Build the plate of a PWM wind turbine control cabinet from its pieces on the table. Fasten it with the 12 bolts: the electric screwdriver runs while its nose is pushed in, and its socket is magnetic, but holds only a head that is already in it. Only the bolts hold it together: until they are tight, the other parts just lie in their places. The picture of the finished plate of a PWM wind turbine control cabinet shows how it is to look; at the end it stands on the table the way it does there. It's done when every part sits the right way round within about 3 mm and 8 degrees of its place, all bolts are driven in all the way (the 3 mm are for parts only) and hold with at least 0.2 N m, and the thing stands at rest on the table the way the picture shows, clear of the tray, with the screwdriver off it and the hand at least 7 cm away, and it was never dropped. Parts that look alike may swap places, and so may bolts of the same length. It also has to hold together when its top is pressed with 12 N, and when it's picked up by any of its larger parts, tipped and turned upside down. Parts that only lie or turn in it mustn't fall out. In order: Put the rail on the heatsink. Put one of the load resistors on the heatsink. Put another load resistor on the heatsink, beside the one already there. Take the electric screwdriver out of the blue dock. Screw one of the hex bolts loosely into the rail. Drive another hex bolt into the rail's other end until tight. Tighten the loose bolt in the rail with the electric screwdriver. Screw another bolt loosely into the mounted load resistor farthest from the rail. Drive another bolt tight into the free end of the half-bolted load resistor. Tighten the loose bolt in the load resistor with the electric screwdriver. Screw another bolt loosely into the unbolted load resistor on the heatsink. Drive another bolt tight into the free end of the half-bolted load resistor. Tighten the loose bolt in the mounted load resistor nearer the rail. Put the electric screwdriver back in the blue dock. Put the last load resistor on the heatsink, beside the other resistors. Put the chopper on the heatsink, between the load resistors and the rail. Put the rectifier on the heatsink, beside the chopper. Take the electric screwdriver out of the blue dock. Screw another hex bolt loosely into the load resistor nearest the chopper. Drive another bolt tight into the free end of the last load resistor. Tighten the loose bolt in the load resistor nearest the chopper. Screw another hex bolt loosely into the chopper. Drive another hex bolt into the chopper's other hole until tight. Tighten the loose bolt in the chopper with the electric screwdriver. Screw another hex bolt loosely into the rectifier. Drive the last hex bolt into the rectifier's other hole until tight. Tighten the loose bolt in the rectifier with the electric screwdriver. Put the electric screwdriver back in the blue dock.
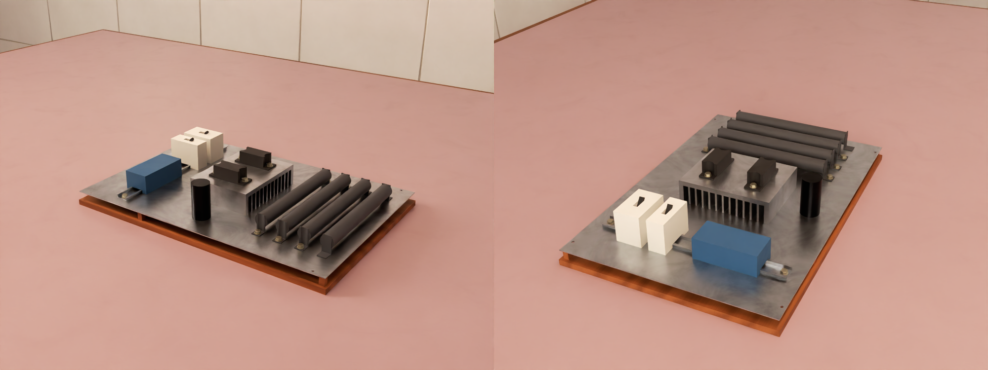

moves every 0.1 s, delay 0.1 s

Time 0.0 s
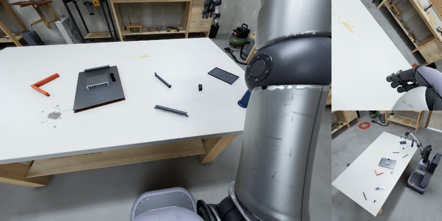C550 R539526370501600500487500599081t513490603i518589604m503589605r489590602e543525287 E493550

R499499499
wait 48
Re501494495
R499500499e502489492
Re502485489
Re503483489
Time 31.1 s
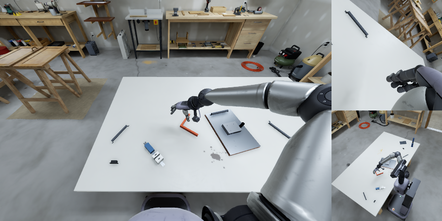C550 R520627343502600501413501549081t513490603i518589604m503589605r489590602e577542284 E500550

R468519479500474501500
R469519479500474500500
R468520479500474500500
R469520480500474500500
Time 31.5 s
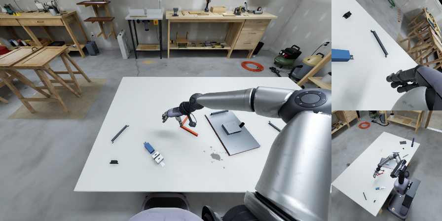C550 R510633337501600501403501523081t513490603i518589604m503589605r489590602e576550289 E500550

R469520480500474500500
R468521481500474501500
R468522482500474501500
R468522482500474500500
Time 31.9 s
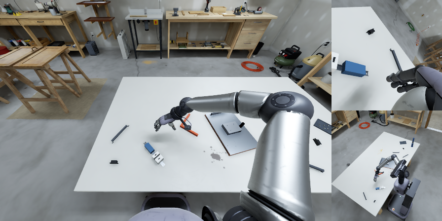C550 R500640331501600501400501494081t513490603i518589604m503589605r489590602e571557295 E500550

R467522481500474500500
R467521481500474500500
R468520481500474500500
R469520482500474500500
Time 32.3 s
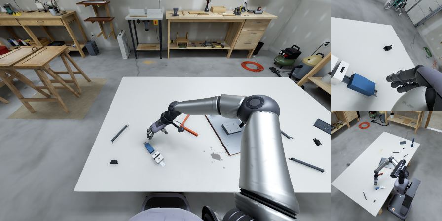C550 R490647326500600501406501466081t513490603i518589604m503589605r489590602e562564301 E500550

R470519482500475501500
R472517484500477501500
R476514486500481500500
R482509489501487500500
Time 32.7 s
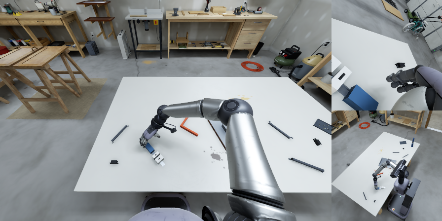C550 R481653321500600501419500441081t513490603i518589604m503589605r489590602e552572305 E500550

R489505493501492500500
hold
hold
R499500499
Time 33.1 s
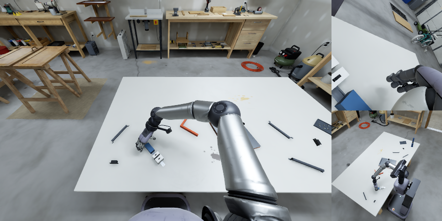C550 R476656318500600502427501432081t513490603i518589604m503589605r489590602e547574306 E500550

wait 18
Rr500499500
Ri501500500m501500500r500483501
Ri502500500r501456489
Rm502500500r502447464
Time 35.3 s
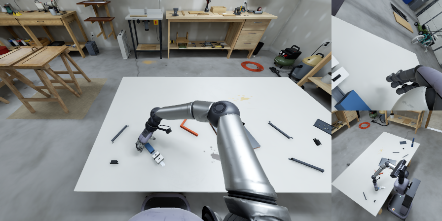C550 R476656318500600502427501431081t513490603i518589604m504589605r490580603e546574306 E500550

Rr502463455
Rr501486465
hold
Rr500500495
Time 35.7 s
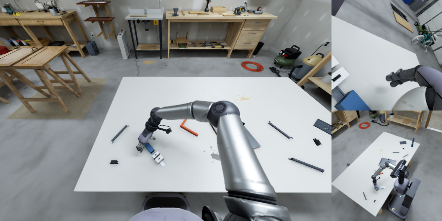C550 R476656318500600502427501431081t513490603i520589604m505589605r491534559e546574306 E500550

Rt500501500i500499500m500499500
R500500499t500509501i500488501m500491500
R501501499t500511501i500485501m500488500
R503505497t500515501i500487501m500488500
R506510495500501500500t500513500i500489500m500488500
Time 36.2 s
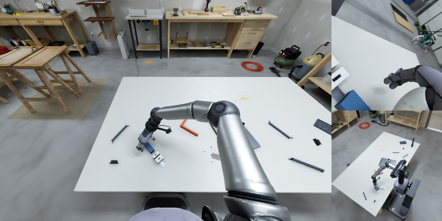C550 R476656318500600502427501431071t513497604i520579605m505582605r491534556e547574306 E500550

R508515493t500512500i500496500m500488500
R509518492t500506500i500497500m500495500
R508518493t500504500i500497500m500495500
R506516495t500505500m500499500r500500499
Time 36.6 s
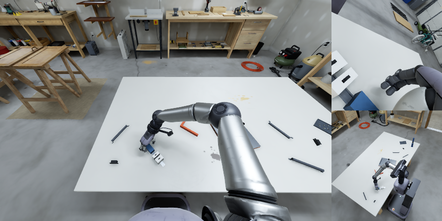C550 R478660316499600502427501432047t513510604i520570606m505569605r491534556e548576306 E500550

R503514497t500512499i500494499m500495499r500500497
R501513498t501519497i500490499m500491498
R500512498t500497500i501500500m500499500r500500501
R500511499r500500502
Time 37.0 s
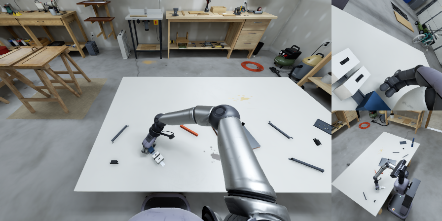C550 R480665315500600502427501432030t513521604i520564605m505564604r491534554e549579305 E500550

R500509498t499487501i500505500
R500507499
Rt500498500m500501500
hold
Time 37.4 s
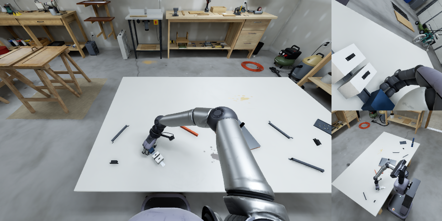C550 R480668315500600502427501432042t512512604i520566605m505566605r491534556e548581305 E500550

hold
Rt500506500i500495500m500495500
hold
Rm500495500
Rt500504500i500496500m500495500
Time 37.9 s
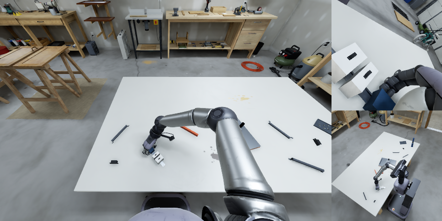C550 R480669315500600502427501432035t512515604i520563605m505563605r491534556e548581305 E500550

Rt500504500i500496500m500495500
Ri500496500m500495500
Rt500504500i500496500m500501500
Rt500499500i500498500m500501500
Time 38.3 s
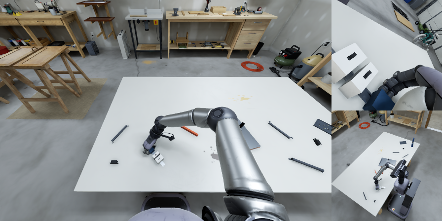C550 R480669315500600502427501432027t513519605i520559605m505558605r491534556e548581305 E500550

Rt501507499i500498500m500496499r500500499
Rt501515496i499494498m500491497r500500497
Rt502520494i499491497m500489496
hold
Rt502519495i499491498m499490497r500500498
R499498499r500500498
R499497499t501519494r500500498
R499495499r500500498
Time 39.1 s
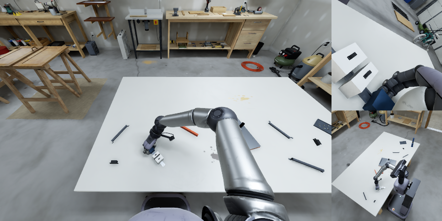C550 R480669315500600502427501432024t513521604i520557605m505557605r491534552e548581305 E500550

R499491499r500500498
R499486500r500501498
R499481500i499490497r500501498
R499478499
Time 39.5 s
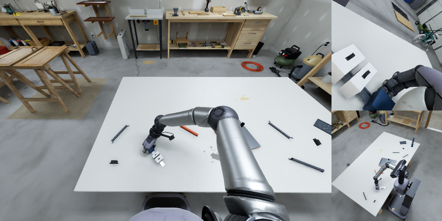C550 R480667315500600502427501432024t513521604i520558605m505557605r491534549e548580305 E500550

R500477499r500501498
R500482499
R500488500r500501499
R500494499
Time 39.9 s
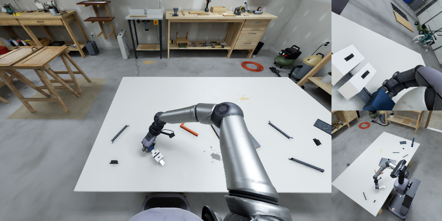C550 R480660315499600502427501432024t513521604i520557605m505557605r491535547e550575305 E500550

hold
hold
hold
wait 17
Re494492500
